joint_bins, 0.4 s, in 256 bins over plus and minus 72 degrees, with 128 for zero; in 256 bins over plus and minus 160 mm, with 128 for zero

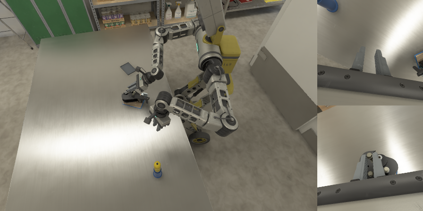R joints 90 -16 -101 74 -146 77 -83, 524 190 886, 83 13 -54, 13 -99 -3, 14. L joints 97 95 -80 113 -92 99 -130, 344 473 933, 15 10 -98, 55 -83 0, 23. Torso joints 303. Base. Camera 321 879 1743, 2 -55 -83, -100 -2 0

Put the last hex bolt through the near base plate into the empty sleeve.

126 122 127 120 128 127 128 0 128 128 128 128 128 128 128 54 127 128 128 128
